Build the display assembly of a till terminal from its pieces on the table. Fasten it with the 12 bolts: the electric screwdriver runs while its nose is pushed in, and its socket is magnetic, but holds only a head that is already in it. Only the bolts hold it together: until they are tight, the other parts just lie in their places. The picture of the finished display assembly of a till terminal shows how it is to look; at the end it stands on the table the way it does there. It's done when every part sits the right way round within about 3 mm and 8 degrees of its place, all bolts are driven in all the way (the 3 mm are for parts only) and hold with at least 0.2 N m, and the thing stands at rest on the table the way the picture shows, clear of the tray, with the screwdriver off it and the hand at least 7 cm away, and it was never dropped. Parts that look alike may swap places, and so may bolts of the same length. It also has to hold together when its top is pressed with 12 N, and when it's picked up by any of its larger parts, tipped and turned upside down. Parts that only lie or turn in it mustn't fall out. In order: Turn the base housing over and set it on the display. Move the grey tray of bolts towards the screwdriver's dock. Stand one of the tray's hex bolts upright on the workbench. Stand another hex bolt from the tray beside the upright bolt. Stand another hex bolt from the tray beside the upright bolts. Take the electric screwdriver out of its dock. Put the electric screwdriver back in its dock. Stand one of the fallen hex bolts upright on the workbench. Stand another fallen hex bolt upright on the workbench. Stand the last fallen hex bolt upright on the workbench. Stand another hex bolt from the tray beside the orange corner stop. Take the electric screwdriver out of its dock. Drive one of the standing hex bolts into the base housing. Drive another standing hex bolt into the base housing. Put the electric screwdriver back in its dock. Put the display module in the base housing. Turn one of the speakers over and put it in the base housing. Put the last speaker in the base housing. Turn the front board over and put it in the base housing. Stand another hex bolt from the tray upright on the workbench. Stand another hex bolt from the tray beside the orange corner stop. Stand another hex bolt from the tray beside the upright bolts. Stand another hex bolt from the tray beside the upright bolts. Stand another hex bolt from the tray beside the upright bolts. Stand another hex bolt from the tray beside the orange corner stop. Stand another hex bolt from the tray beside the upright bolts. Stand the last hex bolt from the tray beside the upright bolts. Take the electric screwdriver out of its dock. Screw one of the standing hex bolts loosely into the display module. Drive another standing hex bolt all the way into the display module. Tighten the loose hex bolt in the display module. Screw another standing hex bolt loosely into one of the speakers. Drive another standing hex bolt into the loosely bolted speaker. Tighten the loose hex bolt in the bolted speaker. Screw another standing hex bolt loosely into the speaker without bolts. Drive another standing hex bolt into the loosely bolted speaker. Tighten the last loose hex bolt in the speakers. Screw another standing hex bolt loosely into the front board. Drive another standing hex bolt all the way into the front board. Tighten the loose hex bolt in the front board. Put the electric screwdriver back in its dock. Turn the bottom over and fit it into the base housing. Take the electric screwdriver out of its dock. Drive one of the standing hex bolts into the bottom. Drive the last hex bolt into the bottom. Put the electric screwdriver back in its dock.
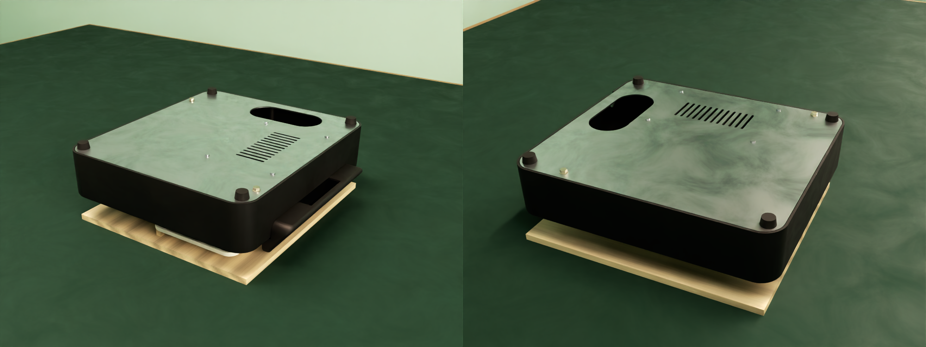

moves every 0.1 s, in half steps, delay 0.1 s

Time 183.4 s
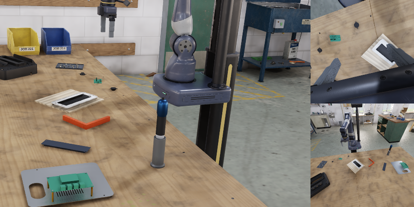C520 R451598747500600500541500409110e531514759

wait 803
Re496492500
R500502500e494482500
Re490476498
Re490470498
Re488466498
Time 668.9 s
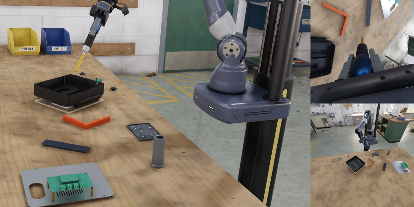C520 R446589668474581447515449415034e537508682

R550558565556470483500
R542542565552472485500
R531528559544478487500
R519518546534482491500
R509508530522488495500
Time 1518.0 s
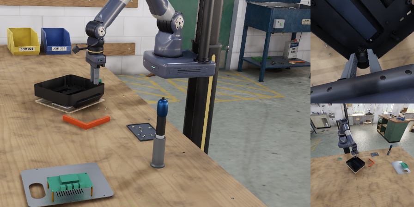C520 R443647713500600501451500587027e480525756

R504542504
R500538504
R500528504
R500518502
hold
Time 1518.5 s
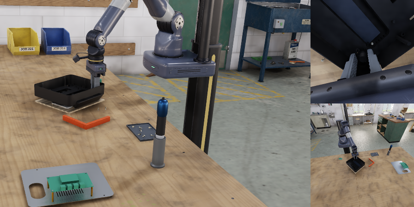C520 R443657714500600501451500587027e477530752

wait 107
R500498502
hold
hold
hold
hold
hold
hold
hold
hold
hold
hold
hold
hold
hold
hold
hold
hold
hold
R500500502
R500502502
hold
hold
hold
hold
hold
hold
hold
hold
hold
hold
hold
hold
hold
hold
hold
hold
hold
hold
hold
hold
hold
hold
hold
hold
hold
hold
hold
R502500502
R502496502
hold
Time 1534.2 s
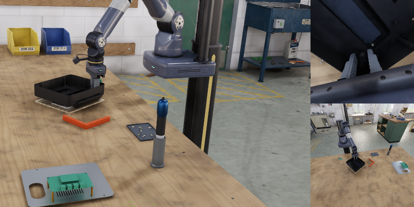C520 R443658714500600501451499587027e477531752

R500496502
R500500502
R500504502
R500504502
hold
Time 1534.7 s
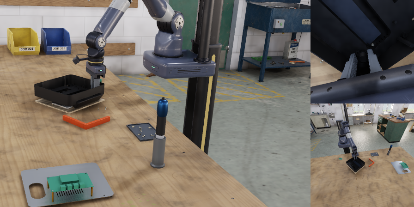C520 R443658714500600501451499587027e477531752

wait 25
R500500502
R500496502
hold
hold
R500500502
R500502502
R500502502
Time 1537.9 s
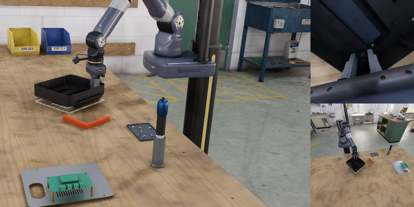C520 R443658714500600501451500587027e477531752

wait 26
R500500502
R500496502
hold
hold
R502500500
R502502500
R502502500
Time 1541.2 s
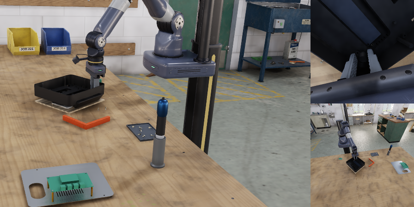C520 R443658714500600501451500587027e477531752

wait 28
R500498502
hold
hold
R500500504
R498502504
hold
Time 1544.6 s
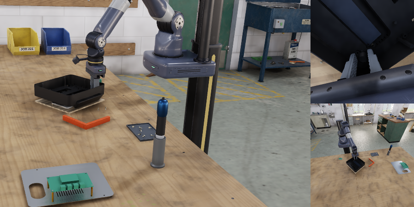C520 R443658714500600501451500587027e476531752

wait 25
R500500502
R500498502
R500496502
R502496500
R502498500
R500502502
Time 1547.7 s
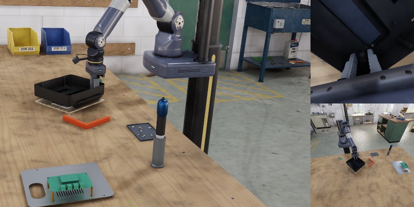C520 R443657714500600501451500587027e476531752

R500504502
hold
hold
hold
hold
hold
hold
hold
hold
hold
hold
hold
hold
hold
hold
hold
hold
hold
hold
hold
hold
hold
hold
hold
hold
hold
hold
R502500502
R502498502
hold
hold
R502500502
R502502504
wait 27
R502498502
hold
R502496504
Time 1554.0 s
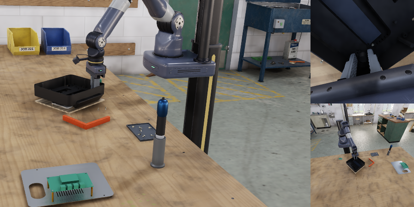C520 R443658714500600501451500587027e477531752

R502498504
R502502504
R502504504
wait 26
R502500504
R500498504
R500496502
R498496500
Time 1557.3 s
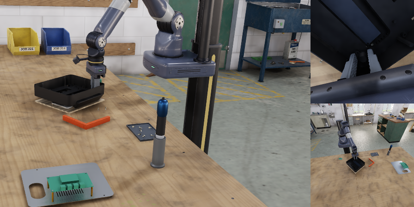C520 R443658714500600501451500587027e477531752

R498500500
R498504502
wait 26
R500500502
R500498502
R500496502
hold
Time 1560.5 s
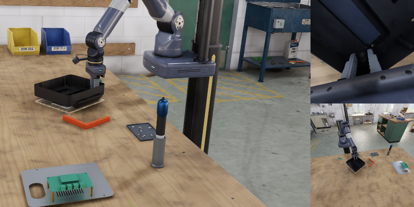C520 R443658714500600501451500587027e476531752

R502498502
R502502502
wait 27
R502498502
R502496500
hold
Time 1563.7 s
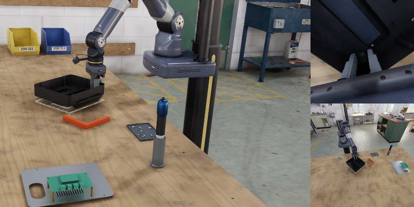C520 R443658714500600501451499587027e476531752

R500498500
R500502500
R500502500
hold
R500502500
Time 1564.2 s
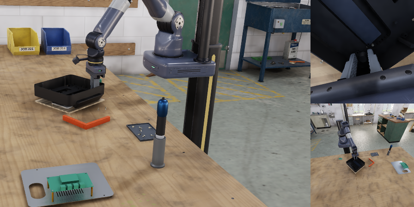C520 R443658714500600501451499587027e476531752

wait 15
R500498500
R500494500
R500490500
hold
hold
hold
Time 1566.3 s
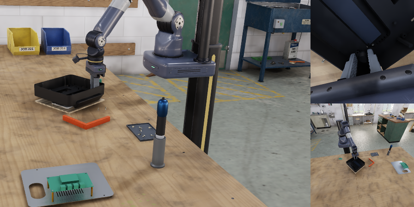C520 R443657713500600501451500587027e477531752

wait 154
R500500504
R500502504
R502502504
hold
R502500502
hold
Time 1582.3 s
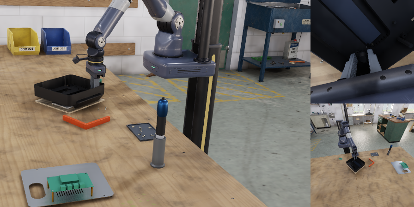C520 R443657714500600501451500587027e477531752

R500500502
hold
hold
hold
hold
hold
hold
hold
hold
hold
hold
hold
hold
hold
hold
R502500502
hold
hold
R500500502
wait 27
R500498502
hold
hold
R500500504
R502500504
